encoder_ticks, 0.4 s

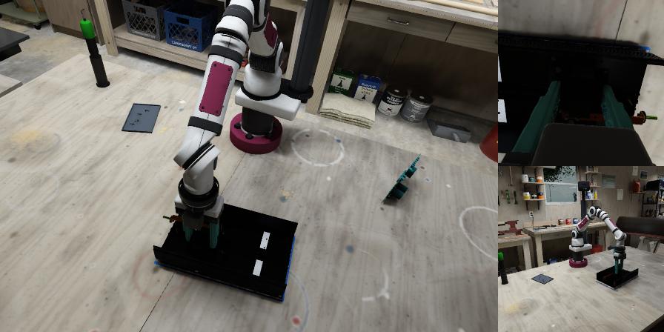R joints -5 43 87 -16 59 -17, 459 41 850, 0 0 -100, 11 -99 0, 42. Camera 760 214 1432, -67 -20 -72, -36 93 8
1989,2537,3035,1868,2718,1854,42

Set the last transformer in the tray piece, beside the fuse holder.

1991,2542,3035,1870,2712,1855,32
